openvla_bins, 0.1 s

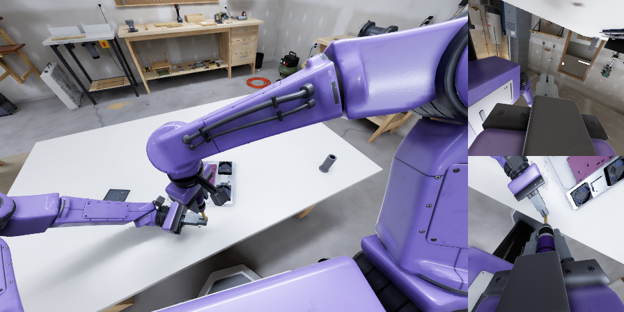R -95 121 416, 0 66 75, 45 -67 59, 32. L -104 221 533, 99 8 -7, 11 -75 65, 3. Base. Camera 655, 0 -66 -75

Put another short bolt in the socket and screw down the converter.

128 128 128 128 128 128 0 128 127 127 128 128 128 15 128 128 128
